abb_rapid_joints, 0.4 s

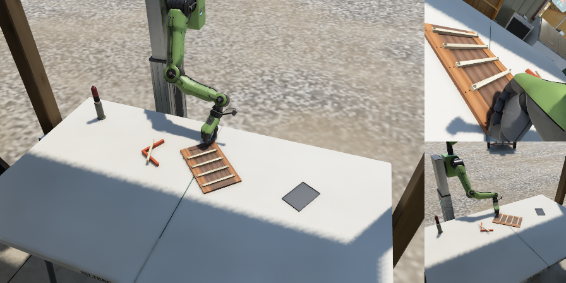R joints 2 36 77 -92 106, 356 -528 15, 0 -1 -100, -37 -93 1, 0, tips 17 37 106, 18 57 108, 6 44 74, -10 40 66. Torso joints 764. Base. Camera 821 -1827 1197, -25 72 -65, 95 33 -1
MoveAbsJ [1.9,36.0,77.3,-91.8,106.2], vmax, fine, tool0;
g_MoveTo 0.0;
Set_thumb [17.2,36.9,106.3];
Set_index [18.5,56.7,108.0];
Set_middle [6.1,43.7,74.2];
Set_ring [-10.2,40.4,65.7];
Set_torso [763.5];
Set_base [0.0,0.0,0.0];

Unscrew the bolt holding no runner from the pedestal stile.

MoveAbsJ [1.9,36.0,77.4,-91.9,106.2], vmax, fine, tool0;
Set_thumb [18.1,36.5,105.4];
Set_index [19.0,54.5,107.2];
Set_middle [6.1,43.7,71.7];
Set_ring [-10.2,40.4,63.7];
